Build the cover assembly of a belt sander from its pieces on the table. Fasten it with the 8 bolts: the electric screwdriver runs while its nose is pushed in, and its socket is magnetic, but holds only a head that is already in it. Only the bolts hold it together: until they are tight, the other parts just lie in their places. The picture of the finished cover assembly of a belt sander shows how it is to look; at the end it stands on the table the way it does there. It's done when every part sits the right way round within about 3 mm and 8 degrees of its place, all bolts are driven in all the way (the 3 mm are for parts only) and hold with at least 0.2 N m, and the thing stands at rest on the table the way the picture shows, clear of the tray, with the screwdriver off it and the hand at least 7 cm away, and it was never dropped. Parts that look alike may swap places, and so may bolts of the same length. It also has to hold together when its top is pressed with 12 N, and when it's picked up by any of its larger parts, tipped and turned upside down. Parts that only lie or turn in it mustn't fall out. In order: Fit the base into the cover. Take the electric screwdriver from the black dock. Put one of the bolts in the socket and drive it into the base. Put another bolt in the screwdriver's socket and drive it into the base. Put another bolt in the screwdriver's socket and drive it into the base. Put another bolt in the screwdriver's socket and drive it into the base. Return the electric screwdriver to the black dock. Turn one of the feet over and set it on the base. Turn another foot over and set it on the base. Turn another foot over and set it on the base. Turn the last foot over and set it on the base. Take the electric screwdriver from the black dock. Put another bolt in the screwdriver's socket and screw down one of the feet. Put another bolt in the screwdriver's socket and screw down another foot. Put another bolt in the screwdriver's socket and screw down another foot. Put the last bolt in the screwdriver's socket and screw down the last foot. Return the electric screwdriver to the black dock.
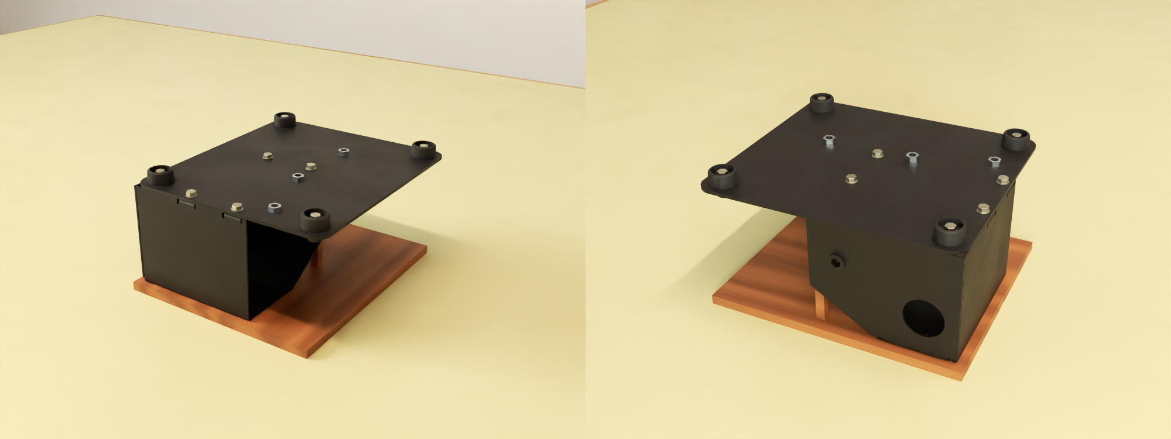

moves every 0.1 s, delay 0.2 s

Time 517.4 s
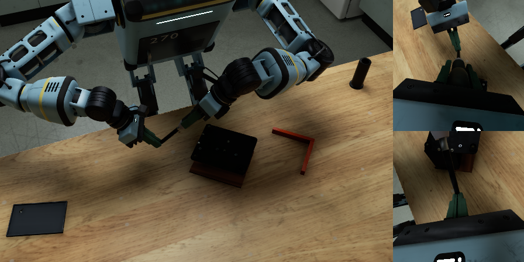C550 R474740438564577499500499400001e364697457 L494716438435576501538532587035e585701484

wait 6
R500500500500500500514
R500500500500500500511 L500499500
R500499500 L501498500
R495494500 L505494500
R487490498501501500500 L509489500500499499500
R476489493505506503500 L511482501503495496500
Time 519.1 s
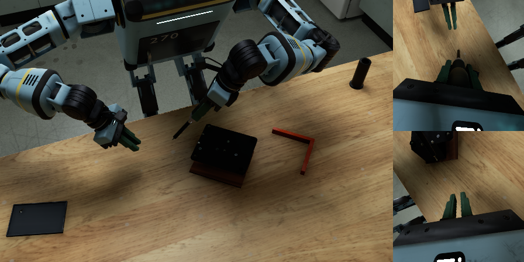C550 R459736432557582499482511402011e357688464 L501706436446584500529519594035e586690481

R453506474515528511500 L536489473509476481500
R453506474514530512500 L535489473507476481500
R452506474513531513500 L534491474506476482500e484467495
R452506474511532512500 L533495475504477483500e485468497
R453506474510532512500 L528501479501481486500
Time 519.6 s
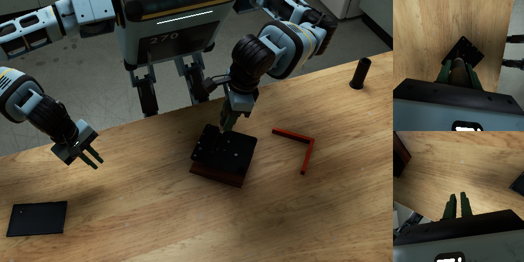C550 R432738419540592499434528430011e352681470 L519699422478597501489497599035e579671476

R454506474509532512500 L520507485500485489500
R454505473507531512500 L511511492500492494500
R453506473505530512500 L503511497500498498500
R453507474503529511500 L500507500
R454509475502526510500
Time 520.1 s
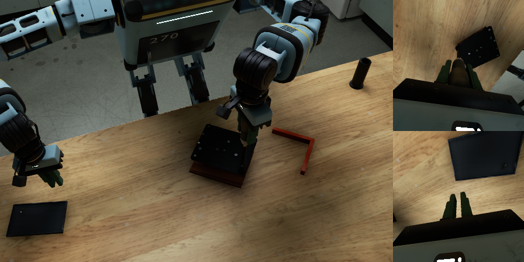C550 R403742404516599500402516493011e352681469 L532701412500600501458500591035e573663475

R458513478501523509500
R465517481500519508500
R480519489500511505500e505504494
R492517496
R499510499
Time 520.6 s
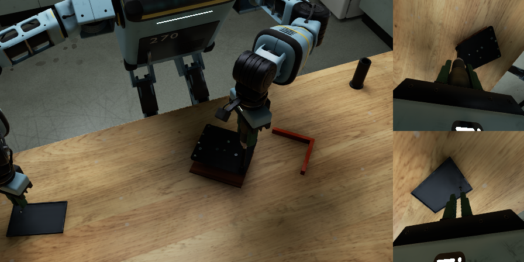C550 R381748393500600500407500537011e355685466 L532702412500600501458500591035e573664475

hold
hold
hold
hold
hold
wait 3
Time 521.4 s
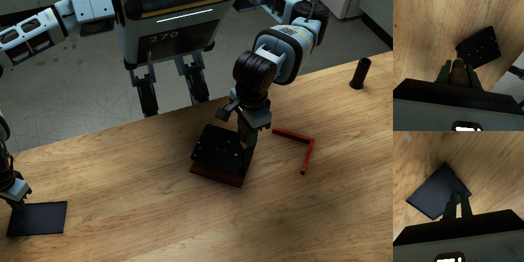C550 R380752393499600500407500537011e356685465 L532702412500600501458500591035e573663475

hold
hold
hold
hold
hold
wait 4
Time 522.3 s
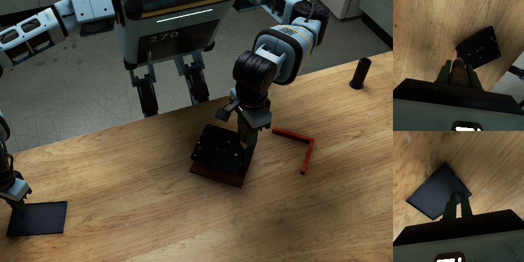C550 R380752393499600500407500537011e356685465 L532702412500600501458500591035e573663475

hold
hold
hold
hold
hold
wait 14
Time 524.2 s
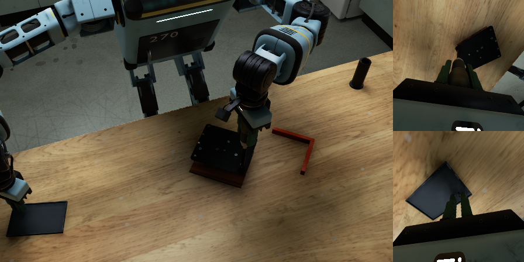C550 R380752393499600500407500537011e356685465 L532702412500600501458500591035e573663475

hold
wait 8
R500502499500501500500
R499504499501502500500
R499504499501502500500
R499504499500502500500
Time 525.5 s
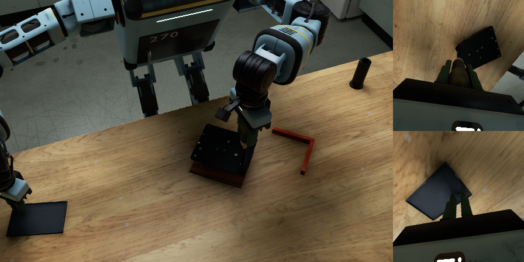C550 R380752392500600499407500538011e356686465 L532702412500600501458500591035e573663475

R500505499
R500505500
R500505500
R500504500
R500503500
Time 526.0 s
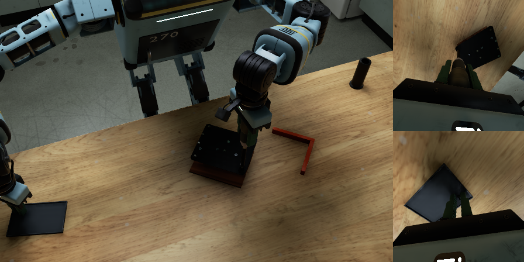C550 R380755392500600500408500540011e356687464 L532702412500600501458500591035e573663475

R500500500
hold
hold
hold
hold
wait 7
